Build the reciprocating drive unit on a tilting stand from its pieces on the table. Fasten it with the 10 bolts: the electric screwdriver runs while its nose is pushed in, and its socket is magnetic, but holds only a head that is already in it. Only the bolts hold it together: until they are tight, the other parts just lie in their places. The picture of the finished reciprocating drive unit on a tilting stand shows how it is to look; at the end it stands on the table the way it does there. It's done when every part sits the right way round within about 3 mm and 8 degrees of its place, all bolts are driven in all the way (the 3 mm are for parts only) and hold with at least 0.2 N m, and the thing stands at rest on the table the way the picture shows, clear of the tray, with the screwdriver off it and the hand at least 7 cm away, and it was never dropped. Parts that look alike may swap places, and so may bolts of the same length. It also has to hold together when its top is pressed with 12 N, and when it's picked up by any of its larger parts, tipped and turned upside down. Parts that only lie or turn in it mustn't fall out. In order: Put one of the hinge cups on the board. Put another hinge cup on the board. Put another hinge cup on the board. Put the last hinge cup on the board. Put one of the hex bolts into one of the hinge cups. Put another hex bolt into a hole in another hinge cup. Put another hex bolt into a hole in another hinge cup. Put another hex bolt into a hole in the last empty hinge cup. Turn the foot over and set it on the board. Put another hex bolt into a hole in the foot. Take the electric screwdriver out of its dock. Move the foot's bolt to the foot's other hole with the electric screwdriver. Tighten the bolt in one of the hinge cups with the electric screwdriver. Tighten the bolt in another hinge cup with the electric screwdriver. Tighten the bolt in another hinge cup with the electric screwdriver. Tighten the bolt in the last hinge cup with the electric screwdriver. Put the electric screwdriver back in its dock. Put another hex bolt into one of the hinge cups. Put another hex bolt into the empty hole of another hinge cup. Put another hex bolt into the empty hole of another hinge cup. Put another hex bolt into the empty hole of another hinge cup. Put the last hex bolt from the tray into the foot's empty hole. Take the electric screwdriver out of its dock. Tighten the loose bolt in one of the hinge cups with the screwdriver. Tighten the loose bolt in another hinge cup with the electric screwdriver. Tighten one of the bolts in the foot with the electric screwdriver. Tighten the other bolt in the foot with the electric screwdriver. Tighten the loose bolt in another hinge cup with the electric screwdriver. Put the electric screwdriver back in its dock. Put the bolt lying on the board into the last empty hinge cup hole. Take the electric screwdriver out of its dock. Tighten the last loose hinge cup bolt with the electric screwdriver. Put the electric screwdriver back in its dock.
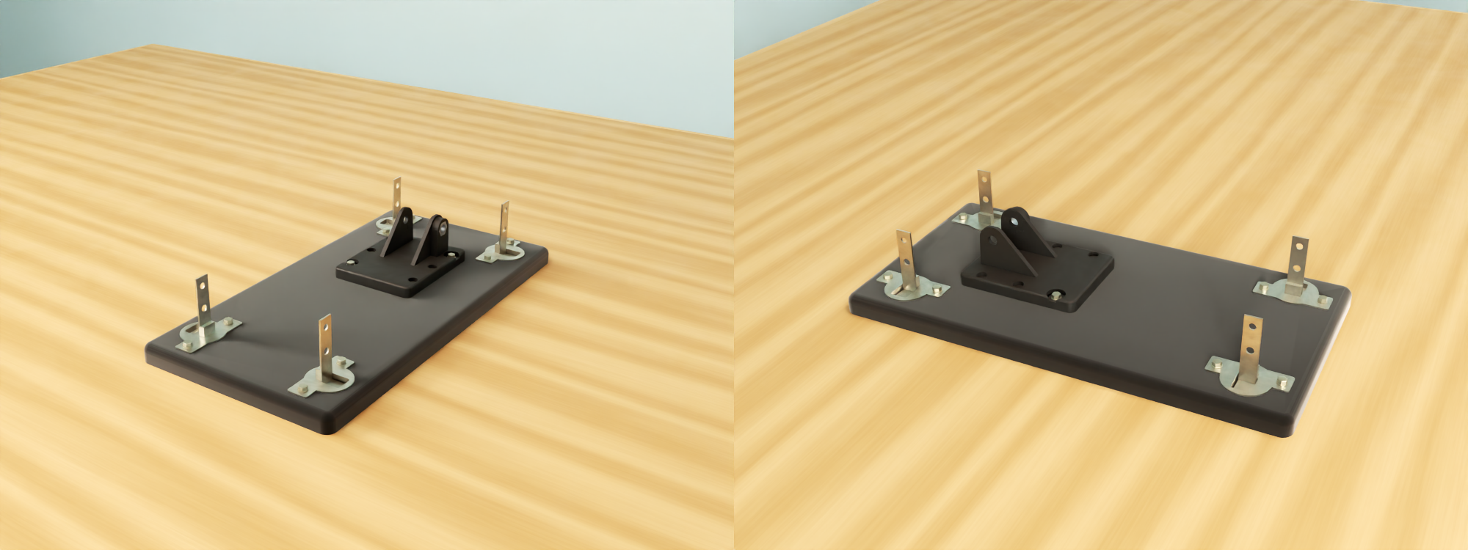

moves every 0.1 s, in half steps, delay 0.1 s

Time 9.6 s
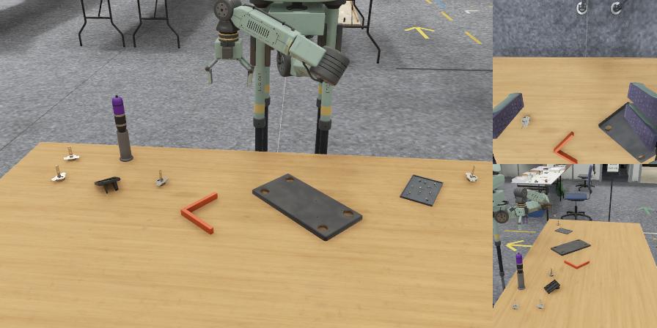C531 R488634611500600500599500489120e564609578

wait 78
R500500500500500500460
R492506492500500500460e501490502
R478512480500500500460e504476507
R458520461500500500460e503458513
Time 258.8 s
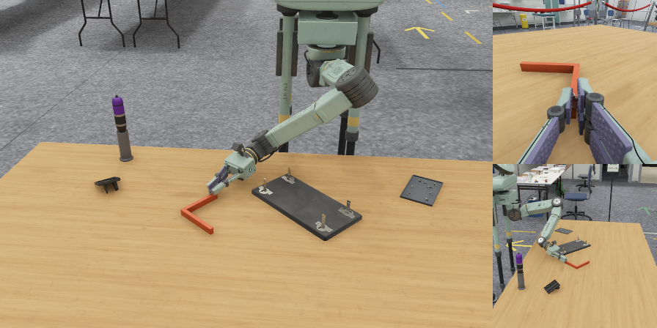C531 R477691538436526428425500567005e580617555

R500480500502500500500e518496502
R500466500504500501500e534502504
R505464495512496509500
R513470491525492516500
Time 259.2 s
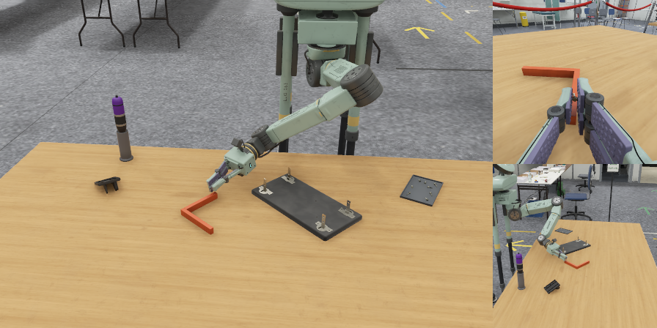C531 R478684537436528428424493565005e586616556

R522480487539486526500
R529488484548480530500
R533496483552476533500
R535498484553474534500
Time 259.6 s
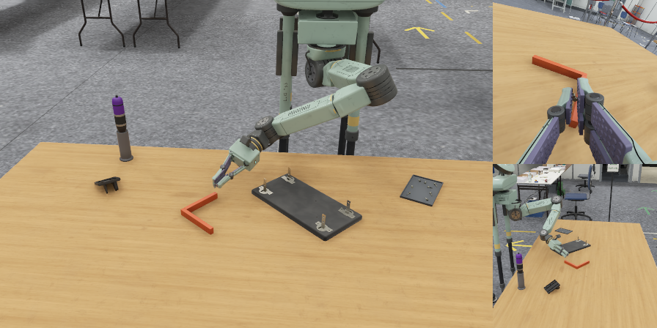C531 R484682534440539430421457545005e598618558

R535498482553472534500
R535496482552470531500
R534496480552468531500
R533496481548466530500
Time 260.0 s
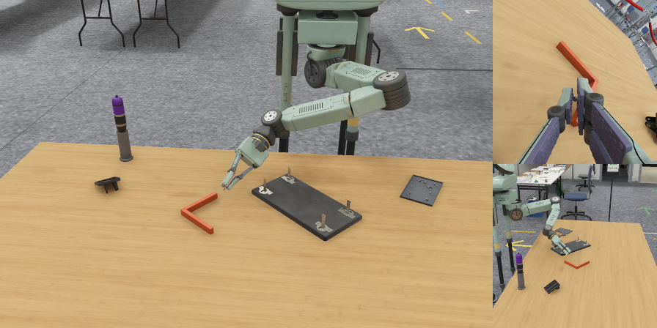C531 R491682530444551435429430506005e610623562

R534496480549464528500
R534496480549462528500e531514516
R533496481549460528500
R533498483547458528500
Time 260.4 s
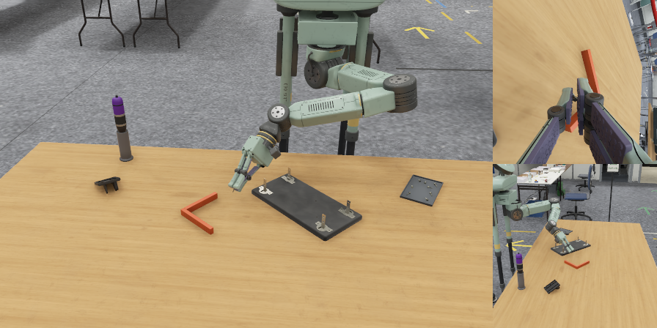C531 R497681526450562440448423463005e617627565

R533496481545458526500
R533498483545456526500
R533498481542454523500e509516504
R533498481542452521500
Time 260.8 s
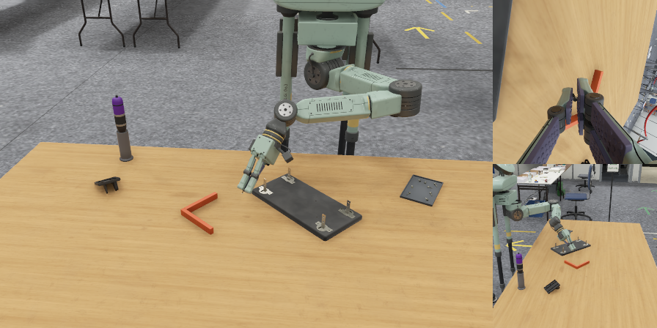C531 R504680522456572446479434428005e621632567

R533498481540450520500
R533500483540448520500
R533496483538446520500e500512500
R533494481537446517500
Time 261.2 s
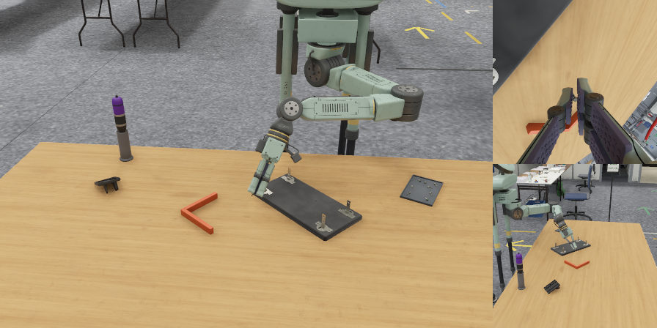C531 R510680519463580453512454412005e621635568

R533494481537444515500
R533496481535444515500e493504496
R533496483534442514500
R533496483532440512500
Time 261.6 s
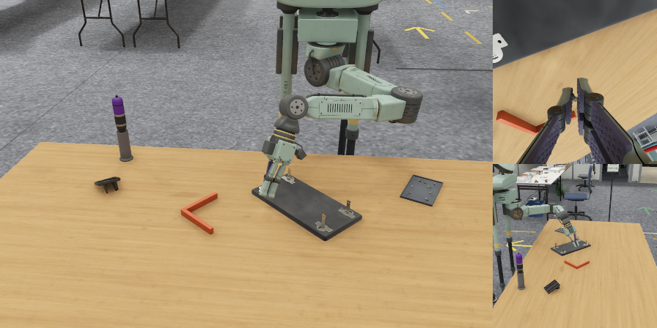C531 R517678516471588461551480416005e620636567

R533500483531440510500e489498493
R533498481529440509500
R533494481529438509500e490490491
R533494483527438507500
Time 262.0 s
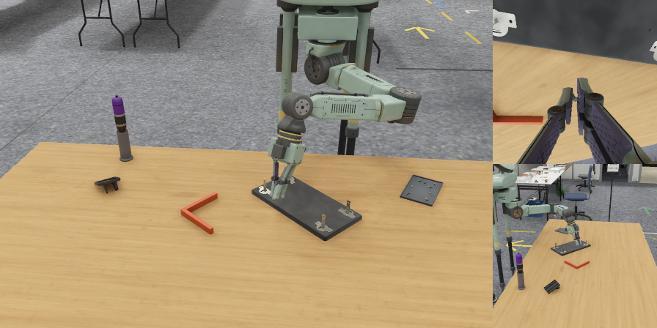C531 R524678512480593471583500444005e618636566

R533494481524438504500
R535494482522438501500e485486492
R537500484522436501500e487474493
R535500484520434501500e487468493
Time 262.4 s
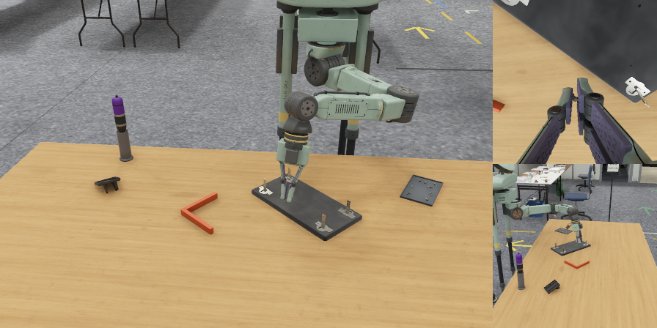C531 R531677508489597480599509486005e616633564

R535498482519434498500
R535494482519434497500
R535494482516436494500e480484491
R533492481514432493500
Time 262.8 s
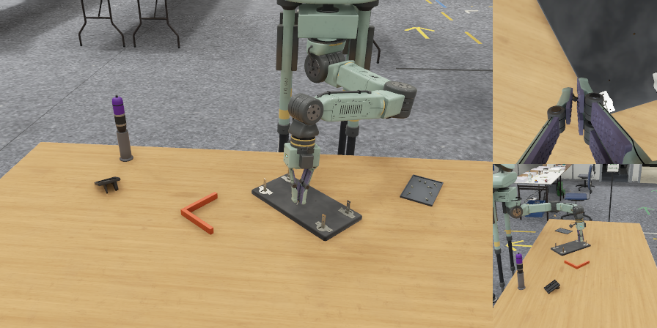C531 R538676505498599490594505533005e612629562

R533492481513432491500
R533492483513434491500e475482492
R534500486511436488500
R534504486507440487500
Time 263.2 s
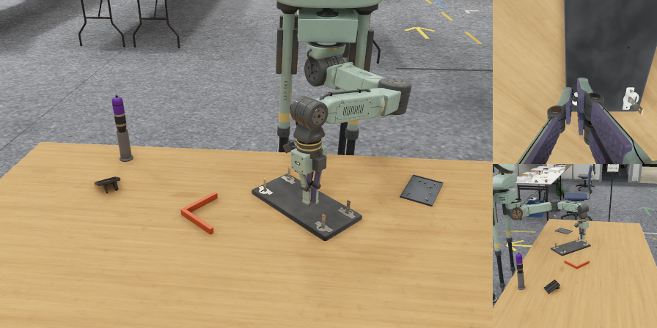C531 R545675501507600500569495572005e608626561

R523514489504456491500
R514532493501474494500
R505542495500488498500
R503542497e500514498
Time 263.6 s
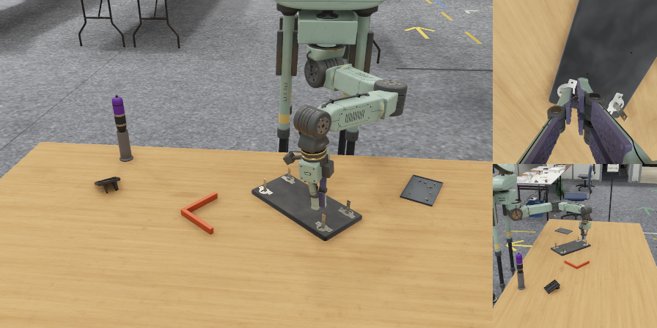C531 R549680499511599505551490586005e606629560

R500530498
R500514500
hold
hold
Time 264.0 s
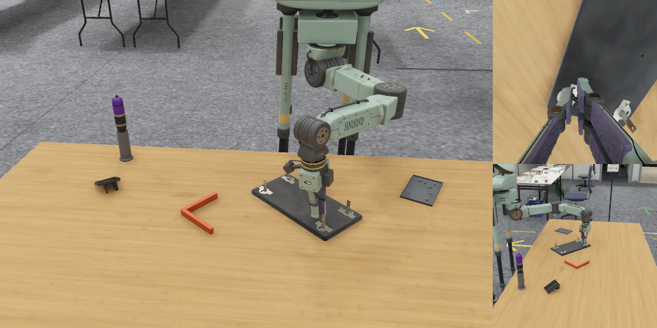C531 R549684499511599504550491586005e606630560

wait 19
R500494500
R500484500
R500468500
R500454500
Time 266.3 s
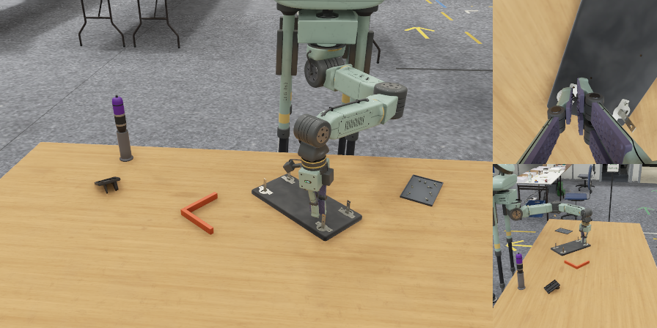C531 R549682499511599504550491586005e606628560

R511446507e510462509
R533452518498500501500e535448523
R560460533495500503500
R582474545493500504500
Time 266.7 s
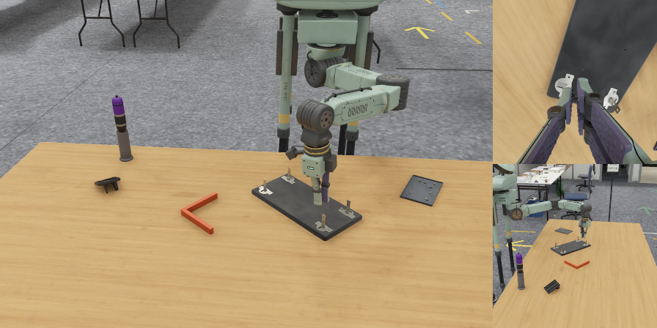C531 R553672502511599503551492586005e613620564

R595480550492500506500e603492569
R597488549492500506500
R595490548493502504500
R593494550493502504500e585508583
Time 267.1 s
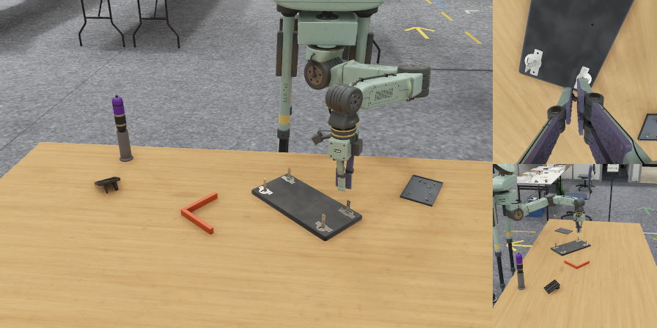C531 R572669511507600496551500586005e634620579

R594498552493500504500
R596502553492500506500
R594504552492500506500e566520599
R596504553492500506500
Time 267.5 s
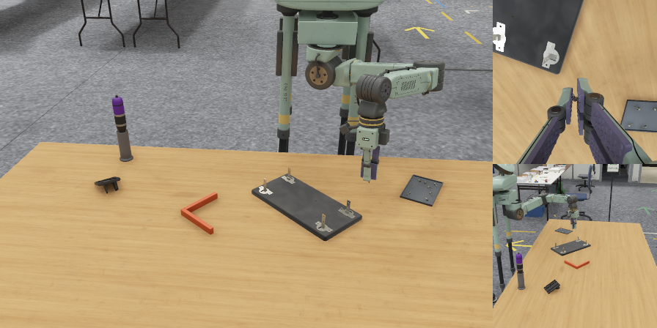C531 R594668523502599489551509585005e650623598

R597506551493502504500
R598512545493502504500e543528603
R596524544493500504500
R588540544492500506500
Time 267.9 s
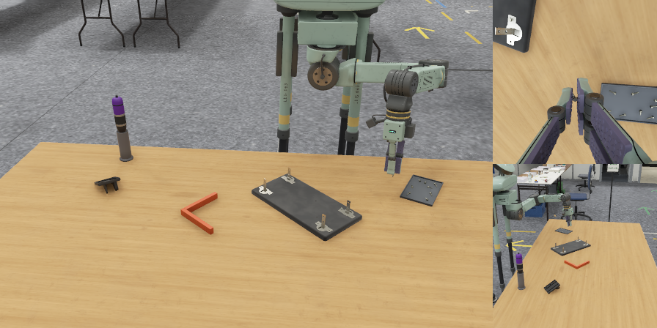C531 R614671533498598483552516584005e659630620

R582552545490500506500e520554602
R582558543491500504500
R573556537493500502500e503566581
R553550526495500503500
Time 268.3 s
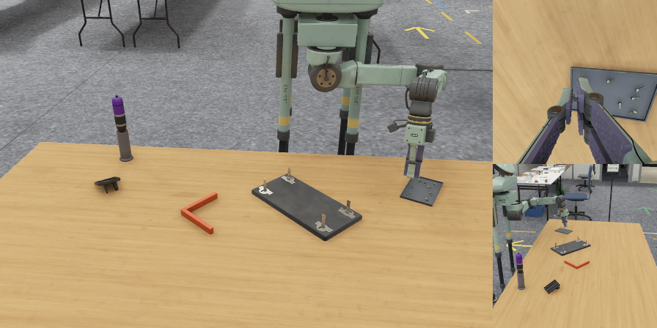C531 R631682541494597477551523583005e662642639

R530544513498500501500
R513538505
R504528501
R500520500
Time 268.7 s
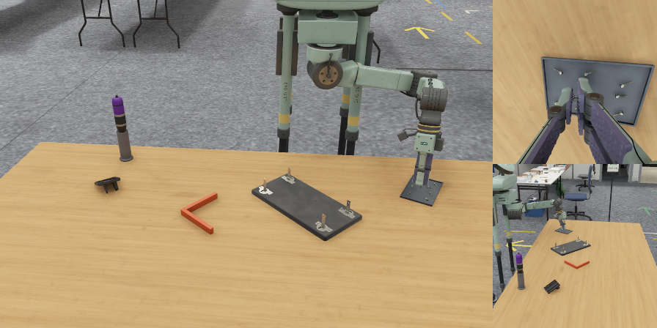C531 R634689543493597476551524582005e661648644

R500514500
R500508500
hold
hold
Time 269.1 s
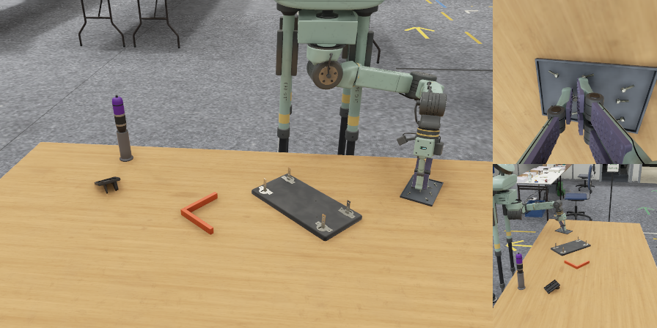C531 R635691543493597476551524583005e661649644

R500504500
hold
hold
hold
